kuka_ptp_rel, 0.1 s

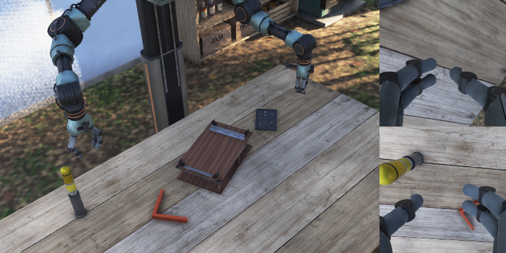R joints 1 66 67 67 -82 -119, 386 -670 1035, 0 1 -100, -14 99 1, 49, tips 0 -34 145, 12 33 146, -12 33 146. L joints 26 3 59 -6 -88 -70, 538 292 893, -5 15 -99, -35 92 16, 16, tips 0 17 146, 12 -16 147, -12 -16 147. Torso joints 907. Base. Camera 1528 -1036 2012, -64 45 -63, 63 78 -8

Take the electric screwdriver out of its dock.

R: PTP_REL {A1 -0.11, A2 0.06, A3 0.30, A4 0.01, A5 -0.04, A6 0.27}
R: GRIP(50.0)
L: PTP_REL {A1 0.09, A2 0.11, A3 -0.22, A4 0.15, A5 0.12, A6 -0.06}
L: GRIP(16.0)
SET_base({forward -5.3, left -23.5, turn_left -0.06})
